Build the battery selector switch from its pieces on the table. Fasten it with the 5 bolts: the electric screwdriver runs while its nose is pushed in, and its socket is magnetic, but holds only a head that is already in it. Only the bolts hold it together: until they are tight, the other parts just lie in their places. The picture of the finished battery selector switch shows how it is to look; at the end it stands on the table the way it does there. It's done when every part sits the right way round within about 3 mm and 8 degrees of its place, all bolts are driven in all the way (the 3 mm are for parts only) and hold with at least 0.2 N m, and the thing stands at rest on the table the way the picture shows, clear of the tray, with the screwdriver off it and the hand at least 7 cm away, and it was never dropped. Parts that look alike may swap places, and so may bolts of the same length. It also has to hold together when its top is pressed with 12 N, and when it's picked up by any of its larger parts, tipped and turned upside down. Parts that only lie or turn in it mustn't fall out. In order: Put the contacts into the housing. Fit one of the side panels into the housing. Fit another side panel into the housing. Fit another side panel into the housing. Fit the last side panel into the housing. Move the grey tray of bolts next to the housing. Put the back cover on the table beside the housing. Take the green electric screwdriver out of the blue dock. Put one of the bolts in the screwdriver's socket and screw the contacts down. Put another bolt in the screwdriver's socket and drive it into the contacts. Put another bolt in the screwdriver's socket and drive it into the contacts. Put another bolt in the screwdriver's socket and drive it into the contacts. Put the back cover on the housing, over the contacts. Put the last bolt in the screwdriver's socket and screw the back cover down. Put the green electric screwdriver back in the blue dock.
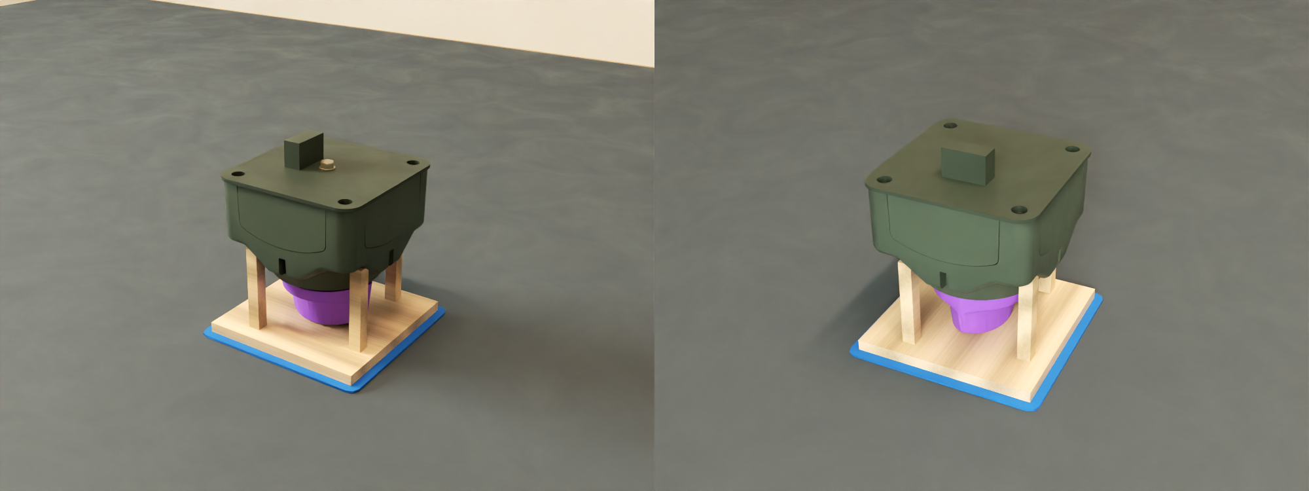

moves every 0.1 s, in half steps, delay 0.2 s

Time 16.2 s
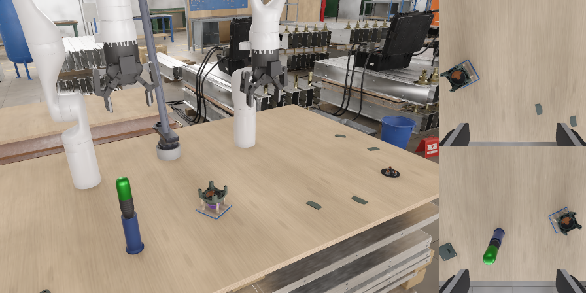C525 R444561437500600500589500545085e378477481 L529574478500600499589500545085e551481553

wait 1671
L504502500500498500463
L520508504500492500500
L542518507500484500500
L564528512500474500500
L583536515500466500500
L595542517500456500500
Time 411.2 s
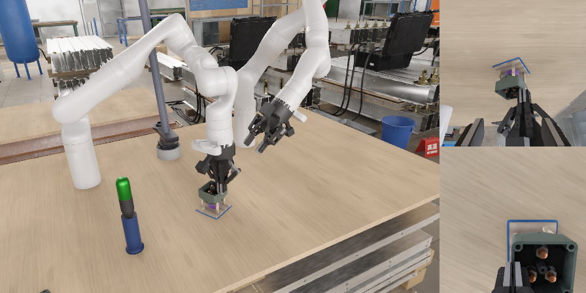C525 R496630454500600500419500558002e464528521 L521606474437571468546500411060e582496556

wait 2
R500500500500500500514
hold
R500498500
R496498503499500502488
R497496501
R500490500500500500500
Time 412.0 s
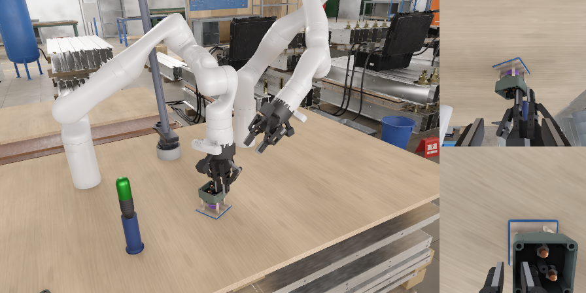C525 R497630453501600500419500558020e464528521 L521606474437571468546500411060e582496556

R499482497e498496499
R499474497
R498464499
R496444498
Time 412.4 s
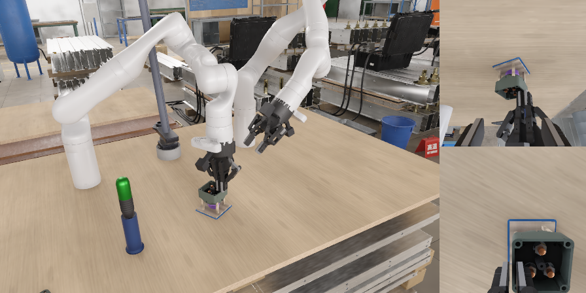C525 R496627453500600500419500558007e463527522 L521606474437571468546500411060e582496556

R485426494
R469414490e469454495
R450414480
R432424475502498501500
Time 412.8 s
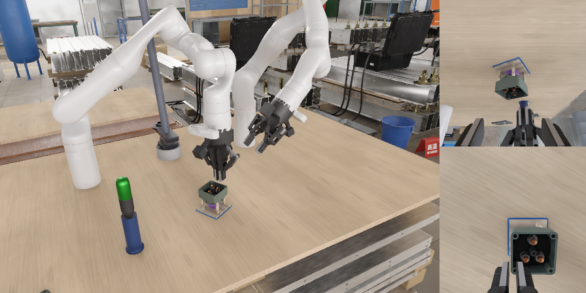C525 R494614453501600500419501558007e458518521 L521606474437571468546500411060e582496556

R418436467
R410446460e462454482
R405456458
R402468458499498502500
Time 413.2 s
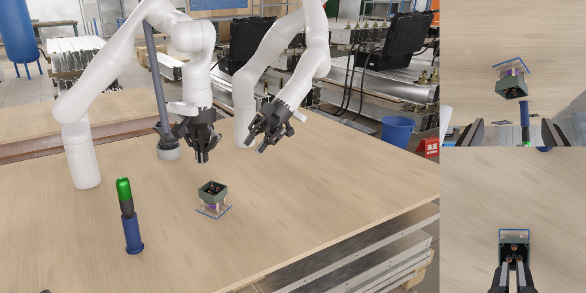C525 R481600448501600500418500558007e451509519 L521606474437571468546500411060e582496556

R401474460
R402478463e466466475
R398478458
R398484461
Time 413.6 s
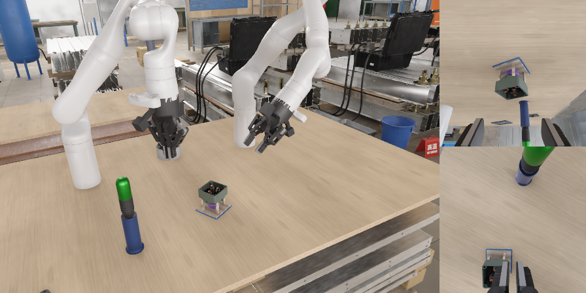C525 R461592439501600500418501557007e442500514 L521606474437571468546500411060e582496556

R399488459500498500500e466472461
R399490455
R399492452
R402496454501498503500
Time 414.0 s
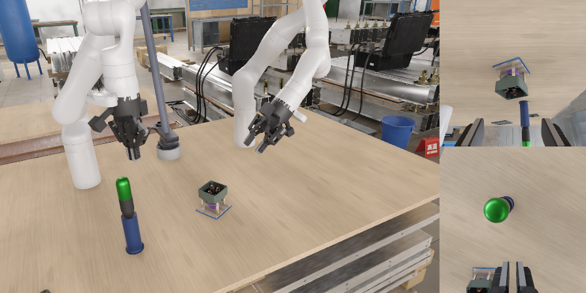C525 R440589431501600500417501556007e434493507 L521606474437571468546500411060e582496556

R403498457e475486450
R400498457499498502500
R393500458
R391500457e467490439
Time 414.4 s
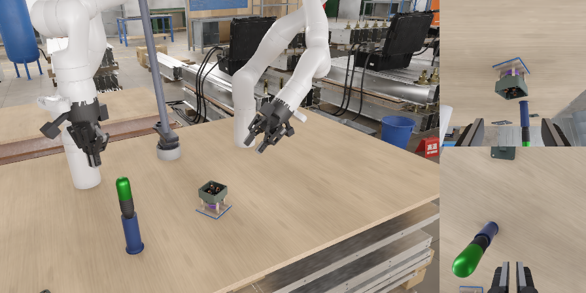C525 R416588420500600501416500555007e425488493 L521606474437571468546500411060e582496556

R391500457500498500500
R394502456
R394504456e471504432
R398506458497500501500
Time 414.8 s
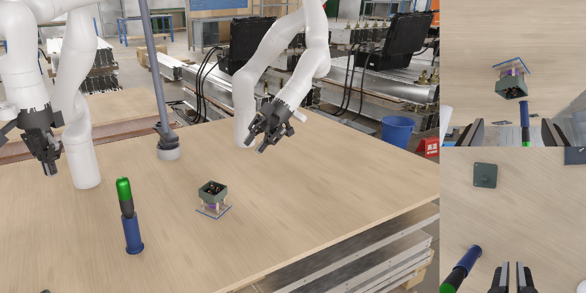C525 R393588411500600501416500554007e418486479 L521606474437571468546500411060e582496556

R398506458497498501500
R398510458e467516423
R398514458
R400518457
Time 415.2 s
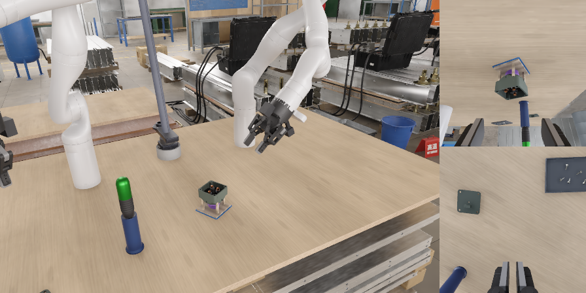C525 R371589402500600500415500553007e411489463 L521606474437571468546500411060e582496556

R402522458499498502500
R404532459e452532420
R413548464
R429570471498500499500
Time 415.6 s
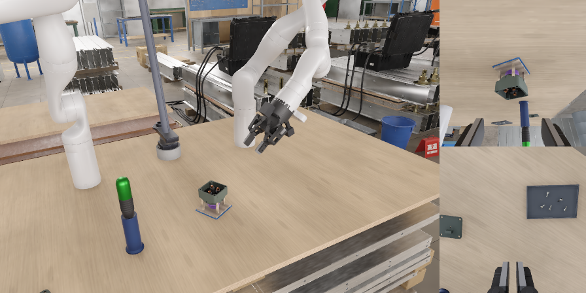C525 R353593394500600501415499552007e404493450 L521606474437571468546500411060e582496556

R452590479e474542438
R476604489
R494604499
R502590501497498501500
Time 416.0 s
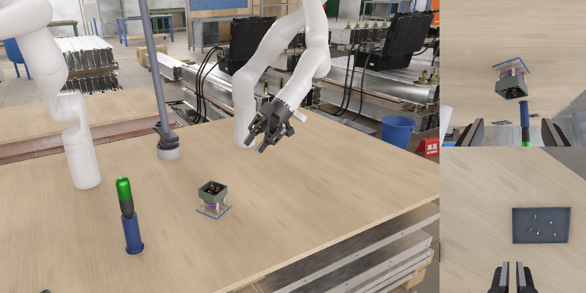C525 R337609388500600501414500552007e394504431 L521606474437571468546500411060e582496556

R502570501e504528475
R503550499
R503534499
hold
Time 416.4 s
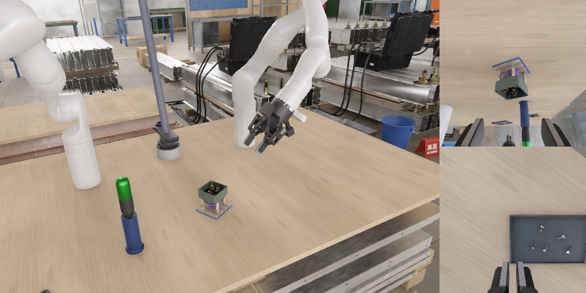C525 R336626388500600501414500551007e394509426 L521606474437571468546500411060e582496556

hold
hold
hold
hold
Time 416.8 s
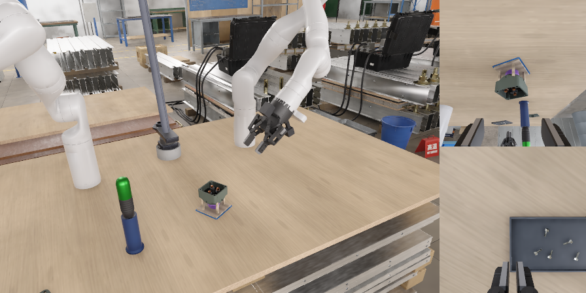C525 R337630388500600500414500551007e394511424 L521606474437571468546500411060e582496556

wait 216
R500512500
R501530498
R502550501
R503560499
